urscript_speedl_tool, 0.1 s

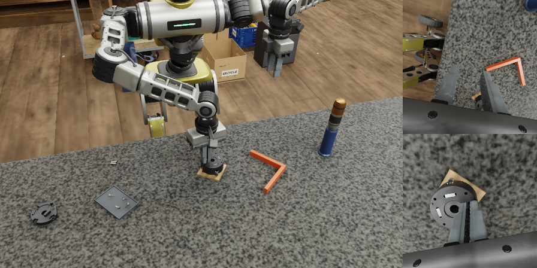R 20 775 811, 0 100 0, -90 0 -43, 4. L 240 573 1019, 0 100 0, 33 0 -94, 31. Base. Camera 842, 0 64 77, 100 -1 0

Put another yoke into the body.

speedl(in_tool([0.001, 0.003, 0.012, 0.06, 0.00, 0.12]), a=5) # right
rq_move(254) # right
speedl(in_tool([0.000, 0.000, 0.000, 0.00, 0.00, 0.00]), a=5) # left
rq_move(182) # left
set_base([0.000, 0.000, 0.00])
